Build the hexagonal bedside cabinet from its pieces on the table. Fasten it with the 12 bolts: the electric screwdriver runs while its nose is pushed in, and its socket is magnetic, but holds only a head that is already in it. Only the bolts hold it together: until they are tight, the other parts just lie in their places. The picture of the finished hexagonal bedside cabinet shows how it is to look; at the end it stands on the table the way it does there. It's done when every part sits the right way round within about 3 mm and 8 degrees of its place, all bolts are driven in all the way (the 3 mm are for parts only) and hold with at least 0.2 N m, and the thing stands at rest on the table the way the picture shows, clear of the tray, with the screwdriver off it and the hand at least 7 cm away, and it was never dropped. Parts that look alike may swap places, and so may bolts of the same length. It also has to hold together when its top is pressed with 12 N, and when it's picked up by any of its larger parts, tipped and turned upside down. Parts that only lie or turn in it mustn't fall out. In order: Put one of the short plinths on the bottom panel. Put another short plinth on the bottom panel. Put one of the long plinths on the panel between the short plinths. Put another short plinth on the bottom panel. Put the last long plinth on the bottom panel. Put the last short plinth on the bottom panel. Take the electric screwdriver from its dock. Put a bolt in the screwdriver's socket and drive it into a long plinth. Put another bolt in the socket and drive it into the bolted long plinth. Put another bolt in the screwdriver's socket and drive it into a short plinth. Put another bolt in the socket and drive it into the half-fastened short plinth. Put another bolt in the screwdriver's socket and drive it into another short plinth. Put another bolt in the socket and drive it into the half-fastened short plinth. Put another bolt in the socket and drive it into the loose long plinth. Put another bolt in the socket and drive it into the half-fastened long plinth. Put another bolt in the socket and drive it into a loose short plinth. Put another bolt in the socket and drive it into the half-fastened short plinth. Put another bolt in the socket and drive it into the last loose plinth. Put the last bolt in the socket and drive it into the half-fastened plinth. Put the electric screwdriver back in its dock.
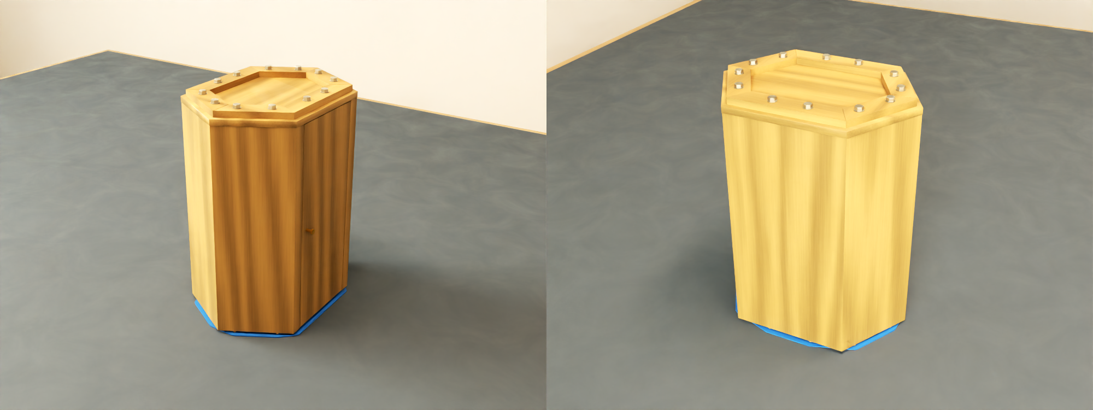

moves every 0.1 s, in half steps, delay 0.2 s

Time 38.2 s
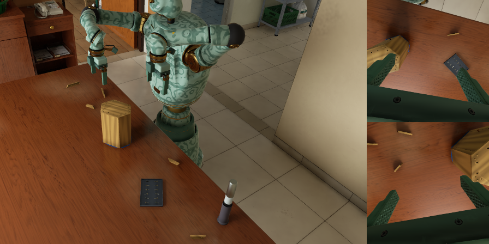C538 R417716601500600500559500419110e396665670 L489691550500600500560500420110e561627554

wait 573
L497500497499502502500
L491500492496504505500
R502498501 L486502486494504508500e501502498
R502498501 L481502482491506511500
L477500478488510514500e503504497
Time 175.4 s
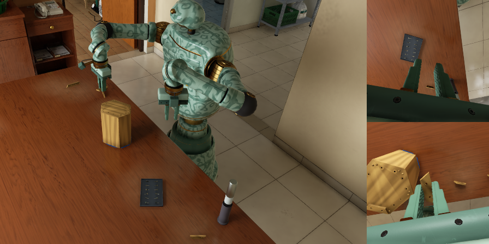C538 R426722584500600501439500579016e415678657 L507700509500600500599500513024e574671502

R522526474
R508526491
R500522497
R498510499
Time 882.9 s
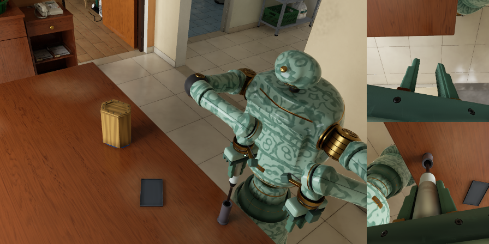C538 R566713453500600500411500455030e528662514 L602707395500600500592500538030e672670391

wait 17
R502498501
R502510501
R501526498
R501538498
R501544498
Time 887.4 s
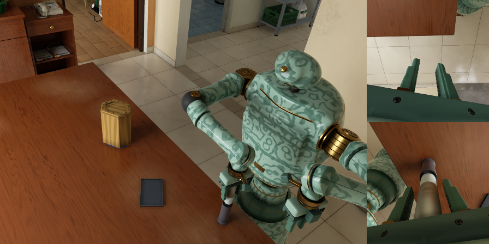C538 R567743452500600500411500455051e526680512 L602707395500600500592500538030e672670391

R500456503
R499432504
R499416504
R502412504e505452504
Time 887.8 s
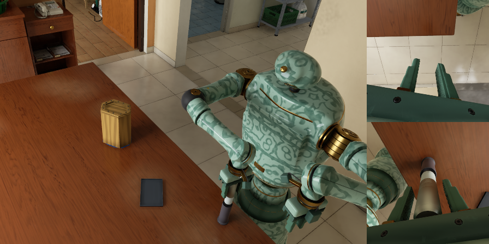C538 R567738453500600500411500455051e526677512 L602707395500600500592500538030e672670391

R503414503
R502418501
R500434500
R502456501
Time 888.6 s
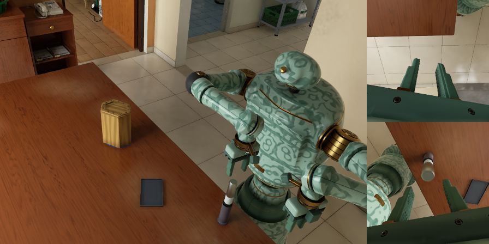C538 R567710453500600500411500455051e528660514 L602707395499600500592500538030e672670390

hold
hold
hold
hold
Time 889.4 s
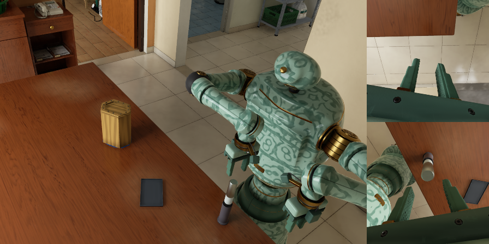C538 R566710453500600500411500455051e528660514 L602707395500600500592500538030e672670390

done
